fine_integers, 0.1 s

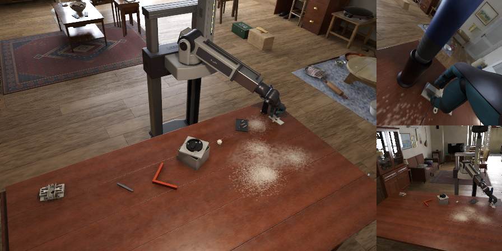R 521 387 792, 0 0 -100, -13 99 0, 26, tips 15 27 122, 24 68 123, 6 68 123, -8 31 79, -18 32 70. Base. Camera 1474 -830 1919, -65 38 -66, 48 88 3
52070,38691,79159,-2100,31334,-23,2614,1507,2688,12234,2356,6774,12326,643,6830,12291,-832,3127,7858,-1783,3218,7036,0,0,0

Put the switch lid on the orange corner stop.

52021,38673,78331,-2098,31321,-25,2628,1525,2697,12236,2366,6860,12341,654,6770,12293,-833,3133,7792,-1794,3247,7098,0,-1,0
